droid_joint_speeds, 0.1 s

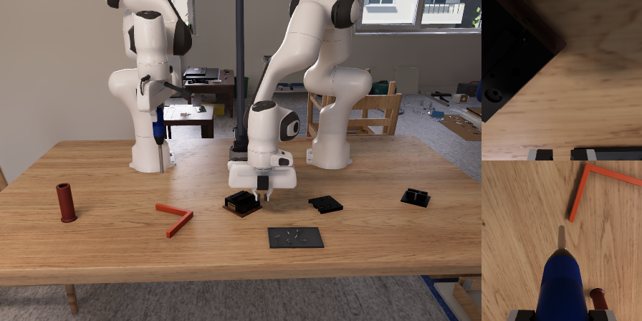R joints 15 -33 1 154 1 59 -64, 400 -260 309, 0 0 -100, 98 -17 0, 35. L joints 31 23 5 133 -7 23 39, 481 48 72, 4 0 -100, 6 100 0, 11. Camera 1541 -49 631, -92 3 -38, 3 100 0

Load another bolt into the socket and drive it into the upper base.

[0.00, 0.00, 0.00, 0.00, 0.00, 0.00, 0.00, 1.00, 0.07, 0.14, -0.29, -0.21, 0.26, 0.13, 0.86, 0.86]
